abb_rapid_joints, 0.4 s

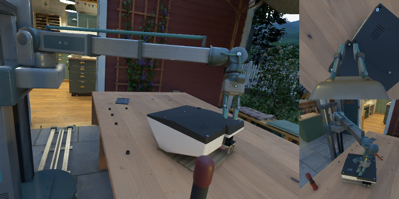R joints 34 91 214 259 -22 -89 -94, 786 -590 956, -18 -33 -93, -87 50 -1, 24. Torso joints 668. Base. Camera 263 -1073 1163, 35 90 -26, 94 -34 10
MoveAbsJ [33.5,90.6,213.9,259.1,-22.0,-88.7,-93.6], vmax, fine, tool0;
g_MoveTo 23.8;
Set_torso [668.3];
Set_base [0.0,0.0,0.0];

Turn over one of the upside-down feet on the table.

MoveAbsJ [33.4,90.8,213.4,258.4,-22.0,-88.9,-93.8], vmax, fine, tool0;
g_MoveTo 28.8;
Set_base [0.0,0.2,0.0];
